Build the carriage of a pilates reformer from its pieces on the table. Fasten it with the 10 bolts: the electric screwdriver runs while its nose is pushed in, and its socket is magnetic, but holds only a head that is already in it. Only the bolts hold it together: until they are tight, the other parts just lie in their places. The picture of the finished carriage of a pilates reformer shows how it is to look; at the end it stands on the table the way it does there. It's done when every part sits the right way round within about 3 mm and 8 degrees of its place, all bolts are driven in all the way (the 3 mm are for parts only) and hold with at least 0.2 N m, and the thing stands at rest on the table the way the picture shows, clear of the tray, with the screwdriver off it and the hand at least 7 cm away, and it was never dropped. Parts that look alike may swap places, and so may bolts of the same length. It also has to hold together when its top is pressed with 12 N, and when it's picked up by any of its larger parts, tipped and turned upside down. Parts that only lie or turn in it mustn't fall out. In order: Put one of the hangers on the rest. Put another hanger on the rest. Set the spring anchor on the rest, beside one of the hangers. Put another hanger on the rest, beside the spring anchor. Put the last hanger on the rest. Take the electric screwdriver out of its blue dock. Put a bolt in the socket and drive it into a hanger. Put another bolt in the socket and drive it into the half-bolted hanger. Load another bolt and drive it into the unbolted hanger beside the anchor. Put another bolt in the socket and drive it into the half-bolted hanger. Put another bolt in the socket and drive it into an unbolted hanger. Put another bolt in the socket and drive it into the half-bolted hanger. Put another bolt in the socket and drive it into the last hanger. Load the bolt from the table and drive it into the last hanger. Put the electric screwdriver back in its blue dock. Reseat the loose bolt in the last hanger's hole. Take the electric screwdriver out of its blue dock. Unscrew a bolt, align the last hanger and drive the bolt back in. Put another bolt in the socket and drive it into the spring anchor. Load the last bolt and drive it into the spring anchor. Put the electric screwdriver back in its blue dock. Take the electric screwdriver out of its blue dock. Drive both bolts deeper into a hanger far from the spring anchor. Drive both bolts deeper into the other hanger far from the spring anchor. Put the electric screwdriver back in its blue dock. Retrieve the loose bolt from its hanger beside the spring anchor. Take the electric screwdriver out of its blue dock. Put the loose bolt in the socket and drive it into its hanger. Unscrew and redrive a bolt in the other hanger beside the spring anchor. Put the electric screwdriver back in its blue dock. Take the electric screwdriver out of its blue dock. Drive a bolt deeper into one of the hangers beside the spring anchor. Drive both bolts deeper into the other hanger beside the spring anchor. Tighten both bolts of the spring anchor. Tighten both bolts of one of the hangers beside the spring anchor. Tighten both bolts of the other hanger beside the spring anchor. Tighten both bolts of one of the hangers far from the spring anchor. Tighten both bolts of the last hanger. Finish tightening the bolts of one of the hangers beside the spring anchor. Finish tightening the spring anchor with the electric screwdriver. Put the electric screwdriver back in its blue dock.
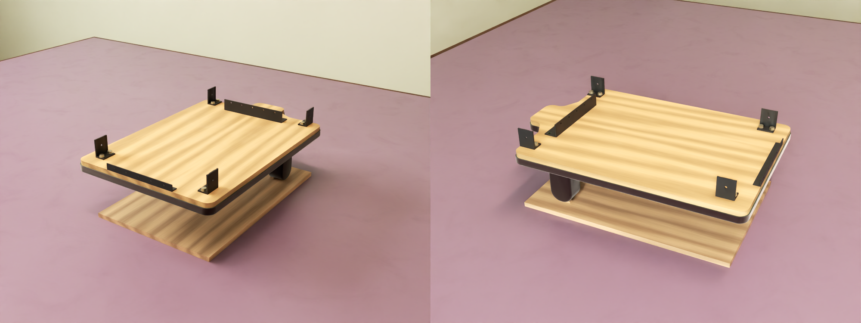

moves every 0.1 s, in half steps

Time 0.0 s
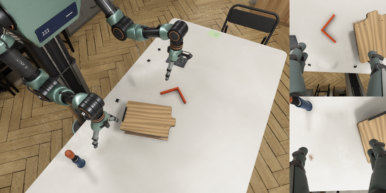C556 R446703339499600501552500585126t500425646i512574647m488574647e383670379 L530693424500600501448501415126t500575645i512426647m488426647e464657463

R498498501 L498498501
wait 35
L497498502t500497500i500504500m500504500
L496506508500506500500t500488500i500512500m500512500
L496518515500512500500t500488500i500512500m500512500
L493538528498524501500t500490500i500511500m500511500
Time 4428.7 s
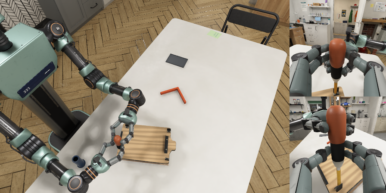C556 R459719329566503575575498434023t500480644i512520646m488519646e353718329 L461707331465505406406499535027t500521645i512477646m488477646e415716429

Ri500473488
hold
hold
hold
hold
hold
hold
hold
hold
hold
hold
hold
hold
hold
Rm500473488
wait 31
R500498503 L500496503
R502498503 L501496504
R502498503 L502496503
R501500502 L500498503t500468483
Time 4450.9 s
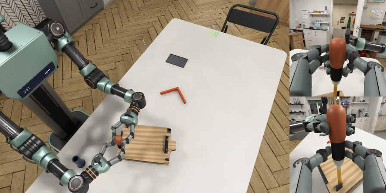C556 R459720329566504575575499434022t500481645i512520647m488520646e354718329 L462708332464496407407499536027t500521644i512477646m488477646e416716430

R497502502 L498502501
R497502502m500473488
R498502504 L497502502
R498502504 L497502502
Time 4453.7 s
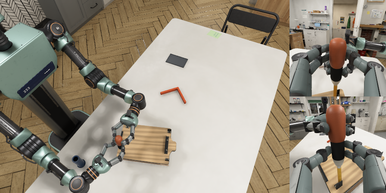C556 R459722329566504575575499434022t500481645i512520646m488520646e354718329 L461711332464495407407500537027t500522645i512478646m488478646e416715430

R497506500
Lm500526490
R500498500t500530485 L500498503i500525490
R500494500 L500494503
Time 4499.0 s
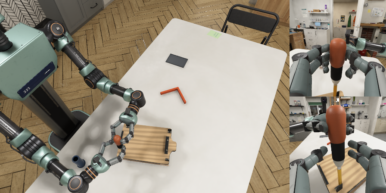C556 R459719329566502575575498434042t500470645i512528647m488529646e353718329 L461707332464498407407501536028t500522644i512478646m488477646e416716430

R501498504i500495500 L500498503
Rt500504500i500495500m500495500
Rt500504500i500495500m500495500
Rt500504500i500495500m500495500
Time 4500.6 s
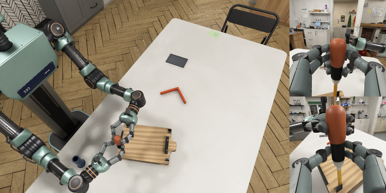C556 R459719329566502575575498434023t500480644i512520646m488520646e354718329 L461707332464498407407500536028t500523644i512478646m488478646e416716430

hold
hold
hold
hold
hold
hold
Li500528487
hold
hold
Rm500474489
Rt500530485
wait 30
L500498503
R497500502
R498502504 L498500501
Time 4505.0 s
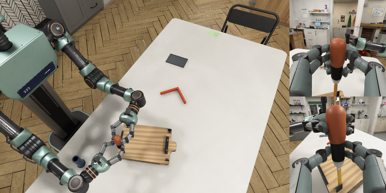C556 R459719329566502575575498434023t500480644i512520646m488520646e354718329 L461707332464498407407500536028t500523644i512478646m488478646e416716430

R497504502 L497502502
Ri500473488 L497502502
R498502501 L497502502m500528488
R498502501 L498502501
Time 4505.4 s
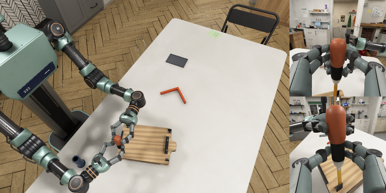C556 R459720329566502575575498434023t500480644i512519646m488520646e354718329 L461708332464498407407500536028t500523644i512478646m488478646e415716430

R498502501 L498502501
R497502502 L497500502
L497500502
R497502502 L497500502
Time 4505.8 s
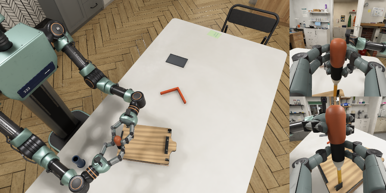C556 R459721329566502575575498434023t500480644i512519646m488520646e354718329 L461709332464498407407501536028t500523644i512478646m488478646e415716430

R497504502 L498504501
R498508501m500474488 L500506503
R498508501 L500508503
R500510503 L500508503
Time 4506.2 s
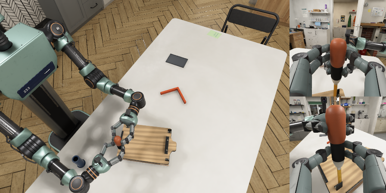C556 R459722330566502575575498434023t500480644i512519646m488520646e354718329 L461710332464497407407501536028t500523645i512478646m488478646e416716430

hold
R498502501 Lt500469486i500527488m500527488
R500498500t500528486m500472487 L498496501t500468485i500526489
R498494501 L497494502m500526489
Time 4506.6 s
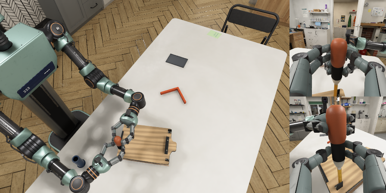C556 R459722330566502575575498434022t500481644i512520647m488520646e354718329 L461710332464498407407501536028t500524645i512479645m488479645e416716430

R498494501 L497492502
R497494500
hold
hold
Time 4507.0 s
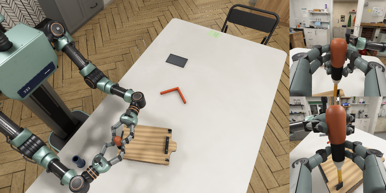C556 R459722330566502575575498434022t500480644i512520646m488520646e354718329 L461710332464498407407501536028t500524645i512479646m488479646e416716430

hold
R498498501
hold
Rt500529486
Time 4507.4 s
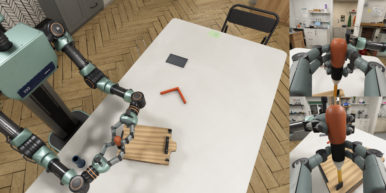C556 R459722330566502575575498434022t500480644i512520646m488520646e354718329 L461710332464498407407501536028t500524645i512479646m488479646e416716430

hold
Rt500526488i500475489m500475489
R498498501500496500500t500512496i500488496m500488496 L496496501500494500500i500526489
R500496500500488500500t500500499i500501500m500501500 L496496501500488500500
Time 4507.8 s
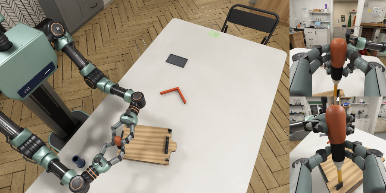C556 R459722330566502575575498434023t500480644i512520646m488520646e354718329 L461710332465498406406501535028t500524645i512479646m488479646e415717430

R500494500500488500500t500499500i500502500m500502500 L494494502500488500500
Rt500498500i500503500m500503500 L497494502
Rt500497500i500504500m500504500
R498494504t500493500i500508500m500508500 L497494502
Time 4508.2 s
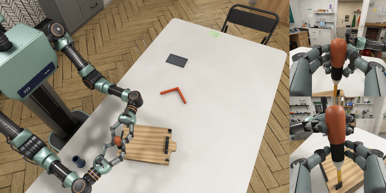C556 R459721329562502579579498438030t500476644i512523647m488523646e357715327 L461709332470498405405501530028t500524645i512479646m488479646e412719431

R497494502t500491501 L497492502
Rt500494501
R496496501t500498501 L497492502
R497494502 L497490502
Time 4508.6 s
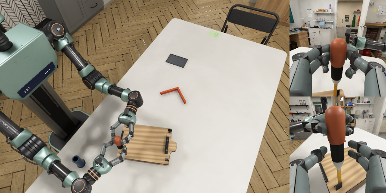C556 R459721329562502579579498438044t500469645i512529647m488530646e357715327 L461709332470498405405501530028t500524645i512479646m488479646e412719431

R497492502 L497488502
R497492502
R497492502500502500500 L500492503500502500500
R497492502500506500500 L501492502500506500500
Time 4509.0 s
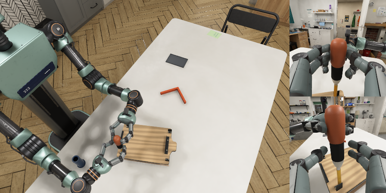C556 R459720329562502578579499438043t500469645i512530647m488530646e357715327 L461708332470498405405501530028t500524645i512479646m488479646e412719431

R497492502500508500500 L501492502500508500500
R497492502500508500500 L498492501500508500500
R498492504500506500500 L497492502500506500500
Lt500468485
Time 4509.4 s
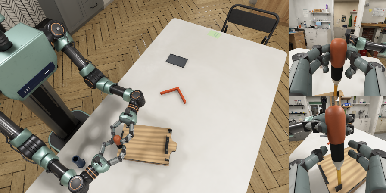C556 R459719329566503575575499434043t500469645i512530647m488530646e354718329 L461707332465498406406500535028t500524645i512479646m488479646e415717430

hold
R498498501
hold
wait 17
Li500526490
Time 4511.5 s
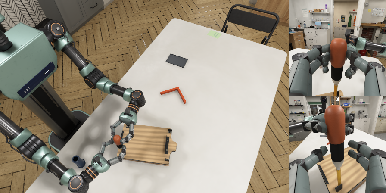C556 R459719329566502575575499434043t500469645i512530647m488530646e354718329 L461707332465498407406500535028t500524645i512479646m488479646e415716430

R496496501500500497500
R488496501 L492498503
R482498503499500498500t500505500i500495500m500495500 L486498505i500526489
R481498504 L481498504
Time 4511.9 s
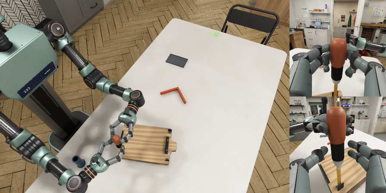C556 R457719329566502575575498434039t500472645i512528647m488528646e352719329 L460707332465498406406500535028t500524645i512479646m488479646e414717430

R484498505t500505500i500495500 L481496504
Rt500505500i500495500m500495500
R495498504t500505500i500495500m500495500
Rt500505500i500495500
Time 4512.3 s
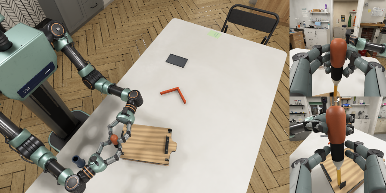C556 R456719330566502575575498434028t500477646i512522647m488522646e350721330 L458707333465498406406500535028t500524645i512479646m488479646e412719431

Rt500499500i500495500m500496500
Rt500499500i500500499m500495500
Rt500509497i500494498m500495498
Rt500523491i500485495m500487495 Lm500526489
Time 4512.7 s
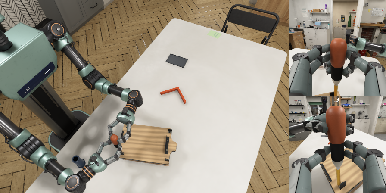C556 R456719330566502575575498434025t500478645i512520646m488520646e350721330 L458707333465498407407500535028t500524645i512479646m488479646e412719431

Rt500534483i500476490m500478490
Rt500533482i500474489m500475489
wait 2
Ri500473489 Lt500468484
hold
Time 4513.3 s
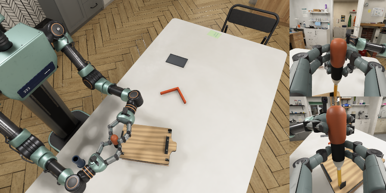C556 R456719330566502575575498434023t500481644i512520646m488520646e350721330 L458707333465498406406500535028t500524645i512479646m488479646e412719431

hold
hold
Lt500468485
hold
hold
hold
hold
Rt500531483m500474489
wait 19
Rt500531484
hold
hold
hold
hold
hold
hold
hold
hold
hold
hold
hold
hold
hold
hold
hold
L497498502
R497500502 L497500502
R497502502
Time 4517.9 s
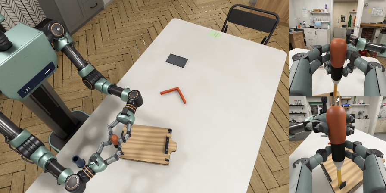C556 R456719330566502575575498434023t500480645i512520646m488520646e350721330 L458707333465498406406500535028t500523645i512479646m488478646e412719431

R498502501 L498502501
R498502501 L498502501
R498502501i500473488 L498502501
R498502501m500474488 L497502502
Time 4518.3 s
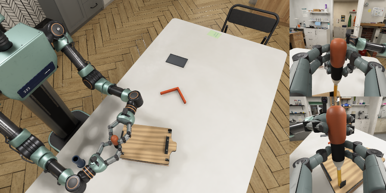C556 R456720330566502575575498434023t500480645i512520646m488520646e350721330 L458708332465498406406500535028t500523645i512479646m488478646e412719431

R497502502
R497502502 L498500504
R498502501 L500500503
R498504501 L500504503
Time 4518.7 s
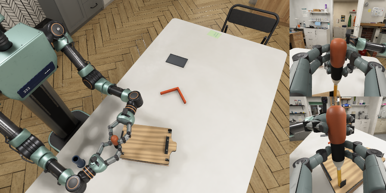C556 R456721330566502575575497434022t500480645i512520646m488520646e350721330 L458709333465498406406500535028t500523645i512479646m488478646e412719431

R498508501 L500508503
R497512502 L500510503
R497514502 L500512503
R497512500 L500510503
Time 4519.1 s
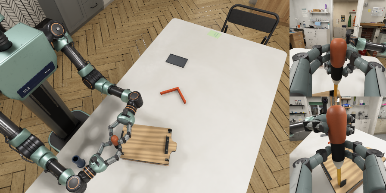C556 R456722330566501575575497434022t500480645i512520646m488520646e351721330 L458710333465497407407501535028t500523645i512479646m488479646e412719431

R497510500
R497506500 L500504500
R499498498t500530485m500473487 L498496501t500467484i500525490
R498494501m500473488 L497492502
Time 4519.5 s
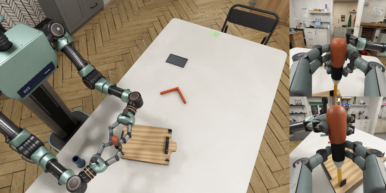C556 R456722330566501575575497434023t500481644i512520646m488520646e351721330 L458710333465498406406501535028t500524645i512479646m488479646e412719431

R497494502
R497494502t500531484 L497494502
hold
hold
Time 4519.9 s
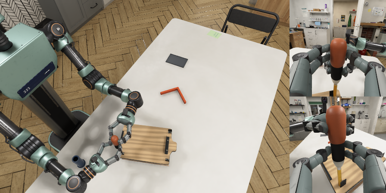C556 R456722330566502575575497434023t500480645i512520646m488520646e350721330 L458710333465498406406501535028t500523645i512479646m488478646e412719431

hold
hold
hold
hold
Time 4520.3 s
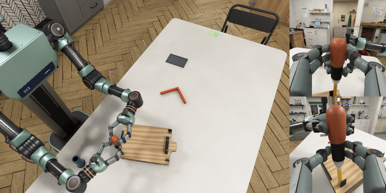C556 R456722330566502575575497434023t500480645i512520646m488520646e350721330 L458710333465498406406501535028t500524645i512479646m488478646e412719431

hold
Rt500524489i500479492m500480492
R498498501500494500500t500508497i500493498m500493498 L497496502500494500500
R498496501500488500500t500499500i500501500m500501500 L495496504500488500500
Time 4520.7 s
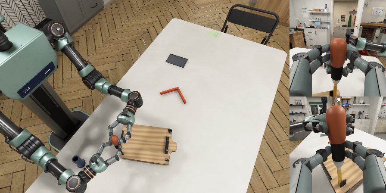C556 R456722330565502576576497435023t500480645i512520646m488520646e351720330 L458710333466498406406501534028t500523645i512479646m488478646e411720431

R498494501500488500500t500498500i500502500m500502500 L497494502
Rt500497500i500503500m500503500
Rt500497500i500504500m500504500
Rt500492500i500508500m500508500 L498494501
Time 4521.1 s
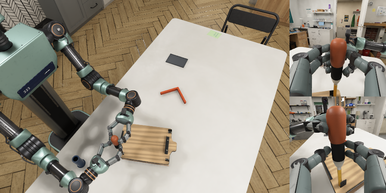C556 R456721330561502579579498439030t500476645i512524646m488524646e354718328 L458709333470498405405501530028t500523645i512479646m488478646e409721432

R498496501i500506500m500506500 L497492502i500526489
R498494501
L498492501
R497492502i500501500 L498490501
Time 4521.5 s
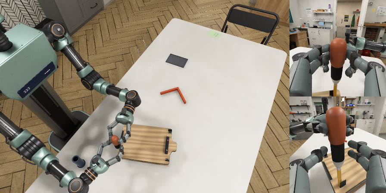C556 R456721330561502579579498439043t500470645i512529646m488529646e354718328 L458709333470498405405500530028t500523645i512479646m488478646e409721432

L497490502
R497492502 L497490502
R497492502500504500500 L498492501500502500500
R497492502500508500500 L500490500500506500500
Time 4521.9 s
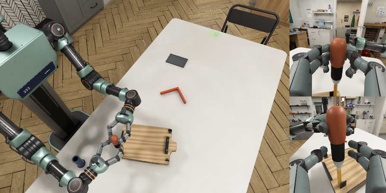C556 R456720330562502579579498438043t500469645i512530646m488530646e353718328 L458708333469498405405501531028t500523645i512479646m488478646e410721431

R498492504500510500500 L500492503500508500500
R498492504500508500500 L500492503500508500500
hold
hold
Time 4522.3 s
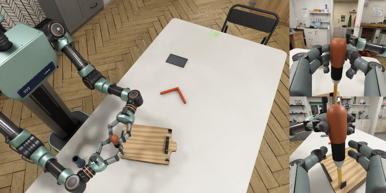C556 R456719330566502575575498434043t500469645i512530646m488530646e350721330 L458706333465498406406500535028t500523645i512479646m488478646e412719431

hold
R498496501
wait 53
R498498501 L500496503
R504498499 L506496501
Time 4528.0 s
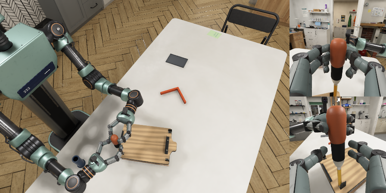C556 R456719330566502575575498434043t500469645i512530646m488530646e351721330 L458707333465498406406500535028t500523645i512479646m488478646e412719431

R512498499499500498500t500504500i500495500m500496500 L513498500
R516500501 L516498501
R514500502m500496500 L511498502
Rt500504500i500495500m500496500
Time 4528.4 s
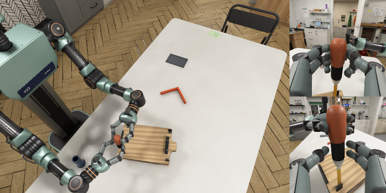C556 R459719330566502575575497434035t500473645i512525646m488526646e353718329 L461707332465498406406500535028t500523645i512479646m488478646e415717430

Rt500504500i500495500m500496500
Rm500496500
Rt500504500i500495500m500496500
Ri500495500m500496500
Rt500499500i500501500m500496500
